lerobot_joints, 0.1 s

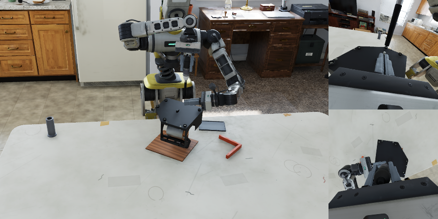R joints 117 12 -85 86 -84 102 -90, 460 -16 418, 32 -9 -94, -29 -96 0, 30. L joints 45 21 -37 76 -64 82 -74, 456 -4 242, -29 -94 -20, -95 30 0, 2. Torso joints 423. Base. Camera 1886 -377 1037, -85 16 -49, 17 99 3
{"right_j1.pos": 116.6, "right_j2.pos": 12.4, "right_j3.pos": -85.5, "right_j4.pos": 85.8, "right_j5.pos": -84.3, "right_j6.pos": 101.8, "right_j7.pos": -90.0, "right_grip.pos": 27, "left_j1.pos": 45.3, "left_j2.pos": 20.6, "left_j3.pos": -37.5, "left_j4.pos": 76.0, "left_j5.pos": -63.6, "left_j6.pos": 81.9, "left_j7.pos": -73.7, "left_grip.pos": 2, "t1.pos": 422.6, "forward.pos": 0.0, "left.pos": 0.0, "turn_left.pos": 0.0}

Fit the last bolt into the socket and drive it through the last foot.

{"right_j1.pos": 116.6, "right_j2.pos": 12.4, "right_j3.pos": -85.4, "right_j4.pos": 85.8, "right_j5.pos": -84.2, "right_j6.pos": 101.8, "right_j7.pos": -90.0, "right_grip.pos": 0, "left_j1.pos": 46.3, "left_j2.pos": 20.8, "left_j3.pos": -37.2, "left_j4.pos": 76.7, "left_j5.pos": -63.3, "left_j6.pos": 81.9, "left_j7.pos": -72.3, "left_grip.pos": 4, "t1.pos": 422.7, "forward.pos": 0.0, "left.pos": 0.0, "turn_left.pos": 0.0}
